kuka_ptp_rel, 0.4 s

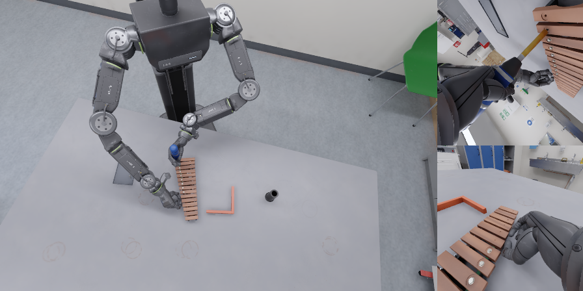R joints 63 37 -109 59 8 4 128, 622 -205 21, 8 58 -81, 99 -14 -1, 3, tips 14 28 90, 15 51 92, 5 37 63, -8 34 55, -18 33 50. L joints 60 10 -107 94 -32 -46 5, 494 -156 156, 98 -17 -11, 19 95 24, 0, tips 15 -48 101, 18 -59 104, 4 -34 103, -10 -48 102, -23 -47 90. Torso joints 777. Base. Camera 851 -162 1137, -35 19 -92, 38 92 5

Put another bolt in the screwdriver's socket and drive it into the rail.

R: GRIP(3.3)
R: SET_thumb({thumb_x 0.0, thumb_y 0.1, thumb_z 1.1})
L: PTP_REL {A1 -0.06, A2 0.08, A3 0.00, A4 -0.04, A5 -0.14, A6 0.08, A7 0.09}
L: SET_thumb({thumb_x 1.0, thumb_y 0.1, thumb_z -0.9})
